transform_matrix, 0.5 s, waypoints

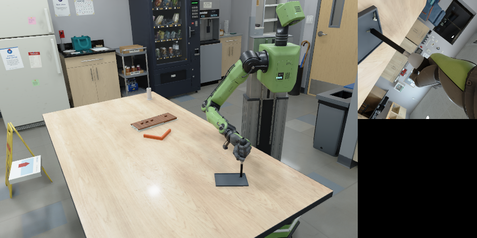R 529 -330 150, 89 -46 -3, 46 89 -3, 0, tips 35 64 103, 20 38 67, 5 37 66, -10 35 59. Base. Camera 1537 -604 778, -92 2 -40, 4 100 -4
matrix: -0.042 0.459 0.887 0.529 -0.007 0.888 -0.460 -0.330 -0.999 -0.025 -0.034 0.150; gripper: 0.000; thumb: 0.035 0.064 0.103; index: 0.020 0.038 0.067; middle: 0.005 0.037 0.066; ring: -0.010 0.035 0.059
base: 0.000 0.000 0.000

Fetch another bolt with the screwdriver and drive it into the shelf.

matrix: -0.040 0.341 0.939 0.520 -0.013 0.940 -0.342 -0.366 -0.999 -0.026 -0.033 0.148; thumb: 0.035 0.065 0.101; index: 0.021 0.044 0.058; middle: 0.005 0.047 0.060; ring: -0.010 0.045 0.053
